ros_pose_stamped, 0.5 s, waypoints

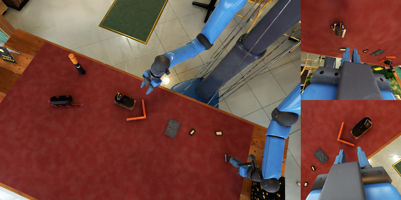R 507 -312 245, 36 -8 -93, -21 -98 0, 40. L 470 345 137, -17 -42 -89, 71 -68 19, 12. Base. Camera 806 -107 1154, -28 -15 -95, -65 76 7
right_pose: {position: {x: 0.5067, y: -0.3116, z: 0.2453}, orientation: {x: 0.977, y: -0.103, z: 0.188, w: 0.020}}
right_gripper: {position: 0.0404}
left_pose: {position: {x: 0.4696, y: 0.3448, z: 0.1371}, orientation: {x: 0.901, y: 0.364, z: -0.163, w: 0.170}}
left_gripper: {position: 0.0115}
base: {forward: 0.0000, left: 0.0000, turn_left: 0.000}

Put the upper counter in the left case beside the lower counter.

right_pose: {position: {x: 0.5066, y: -0.3105, z: 0.2457}, orientation: {x: 0.976, y: -0.103, z: 0.189, w: 0.021}}
left_pose: {position: {x: 0.4696, y: 0.3458, z: 0.1368}, orientation: {x: 0.901, y: 0.364, z: -0.163, w: 0.171}}
left_gripper: {position: 0.0116}
base: {forward: -0.0163, left: 0.0455, turn_left: -0.057}
